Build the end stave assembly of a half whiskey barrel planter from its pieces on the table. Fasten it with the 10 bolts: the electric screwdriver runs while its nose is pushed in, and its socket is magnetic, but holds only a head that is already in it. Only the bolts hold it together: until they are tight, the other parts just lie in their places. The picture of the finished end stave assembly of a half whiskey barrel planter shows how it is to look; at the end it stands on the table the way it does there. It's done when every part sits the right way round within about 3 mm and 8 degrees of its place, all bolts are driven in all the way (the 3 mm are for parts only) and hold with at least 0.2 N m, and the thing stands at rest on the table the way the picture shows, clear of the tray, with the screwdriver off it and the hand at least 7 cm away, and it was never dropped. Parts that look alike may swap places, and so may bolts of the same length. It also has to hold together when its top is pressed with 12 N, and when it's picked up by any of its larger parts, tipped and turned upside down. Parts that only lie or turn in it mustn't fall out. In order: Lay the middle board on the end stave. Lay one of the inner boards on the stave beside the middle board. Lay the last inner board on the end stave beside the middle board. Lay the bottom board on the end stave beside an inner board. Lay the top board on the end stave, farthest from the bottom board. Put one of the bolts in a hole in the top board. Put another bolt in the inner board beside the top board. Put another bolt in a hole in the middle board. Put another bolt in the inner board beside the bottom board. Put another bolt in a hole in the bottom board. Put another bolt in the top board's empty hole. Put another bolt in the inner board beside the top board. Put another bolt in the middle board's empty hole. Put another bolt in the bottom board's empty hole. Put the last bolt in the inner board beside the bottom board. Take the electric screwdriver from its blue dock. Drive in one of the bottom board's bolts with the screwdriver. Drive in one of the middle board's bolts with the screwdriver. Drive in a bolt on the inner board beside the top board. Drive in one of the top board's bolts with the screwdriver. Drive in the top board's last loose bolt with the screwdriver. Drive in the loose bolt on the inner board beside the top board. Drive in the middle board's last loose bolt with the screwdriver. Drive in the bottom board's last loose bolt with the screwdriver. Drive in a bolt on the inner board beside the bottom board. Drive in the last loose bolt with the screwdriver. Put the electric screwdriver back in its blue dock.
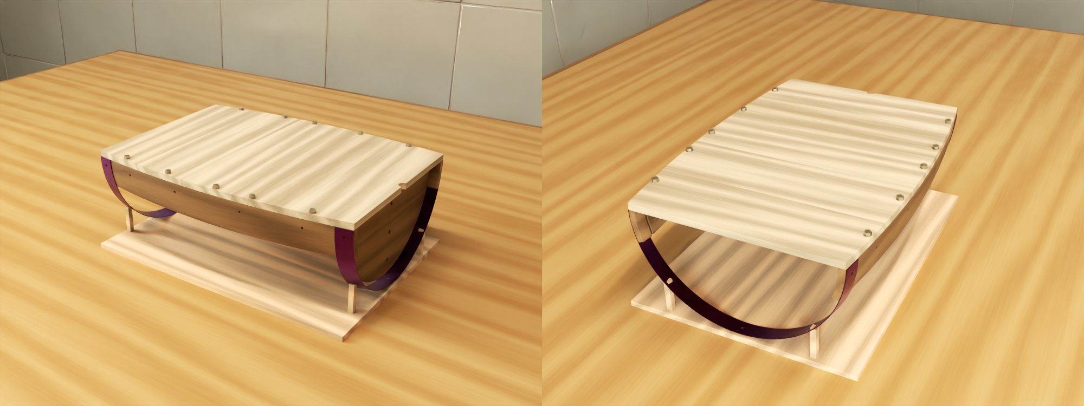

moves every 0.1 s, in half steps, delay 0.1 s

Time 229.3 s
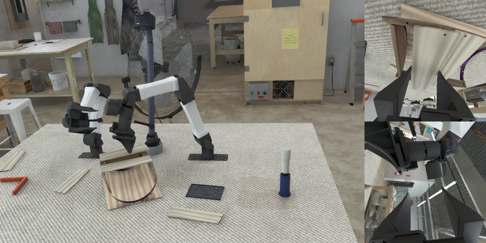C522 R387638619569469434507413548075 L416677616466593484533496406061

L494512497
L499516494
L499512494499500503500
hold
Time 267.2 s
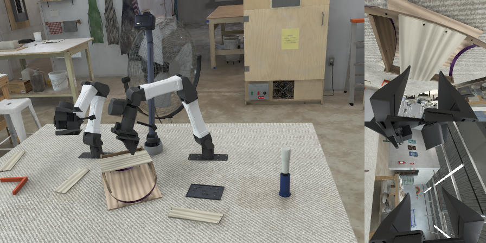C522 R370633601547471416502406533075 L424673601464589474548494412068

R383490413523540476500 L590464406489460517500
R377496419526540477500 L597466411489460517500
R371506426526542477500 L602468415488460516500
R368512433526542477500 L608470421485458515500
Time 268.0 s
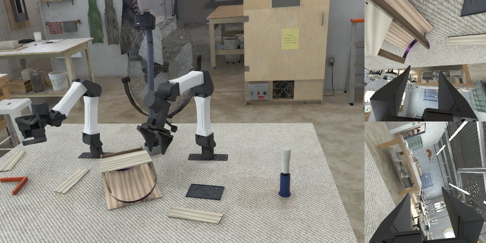C522 R327636578497494400484401507075 L460662573469576443584494446068

R358536481527542479500 L603476467485466510500
R357540489529542478500 L587480476487472509500
R359544499530542479500 L567486484490478507500
R359550508530542479497 L547492490493484504500
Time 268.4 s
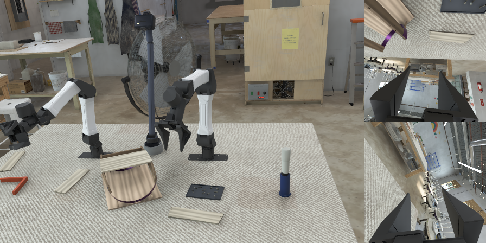C522 R303642576473512404472404496075 L475658568476570433592495462068

R363556515532542478500 L528496496496490502500
R366564522532542478500 L512498498
R371568536532540478500
R376570549533540477500
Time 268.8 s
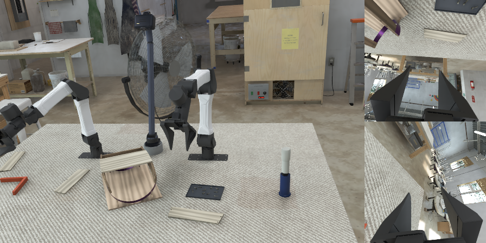C522 R280652579454532418458410488072 L478658567478569431594495465068

R381570562533540477500
R388570570533540477500
R397572579535538476500
R404572588535538476500
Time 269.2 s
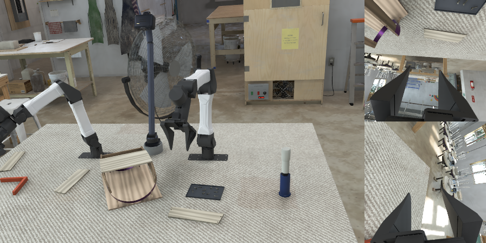C522 R261664590442554439443420483072 L479658567478569431594495465068

R413570595537536476500
R421570602537536476500
R430570606539534475500
R440570612538534473503
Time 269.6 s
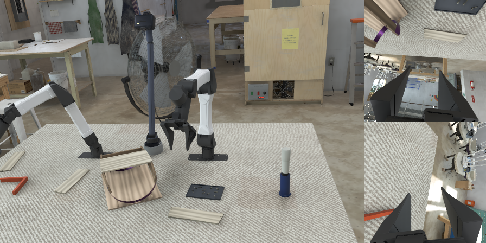C522 R247675607441573465428433481072 L479658567478569431594495465068

R449570621538534473500
R458566628538532473496
R469562633538530470500
R478556637537528468500
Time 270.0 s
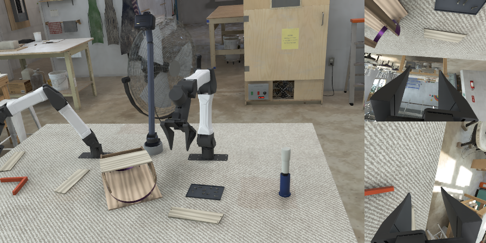C522 R239687628450587494415450483071 L479658567478569431594495465068

R489550640537528468500
R497546642538526466500
R509542643538524466500
R518536643537524464503
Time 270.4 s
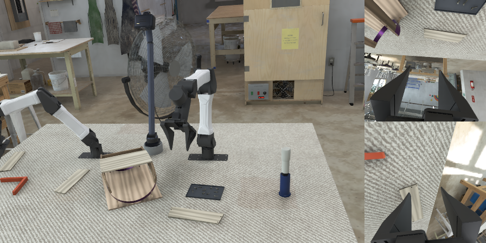C522 R238694652469593520405471489071 L479658567478569431594495465068

R528528635535522463500
R530522623531518465496
R527520597526514472500
R524522574518510479500
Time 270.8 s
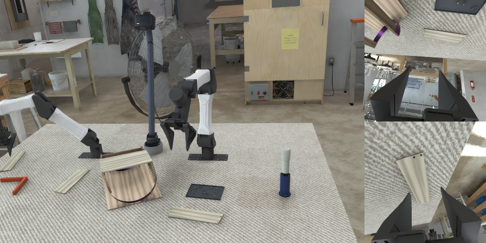C522 R243699673491591540400491497070 L479658567478569431594495465068

R517526548511506487500
R508530527
R503538514
R504540507
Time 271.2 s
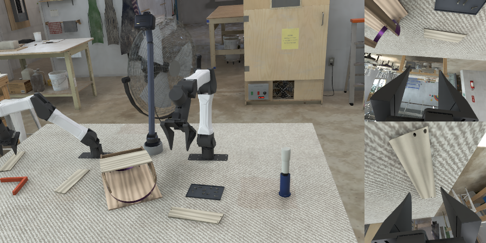C522 R245703679497590544400496499070 L479658567478569431594495465068

R502528504
R502514504502500499500
hold
hold
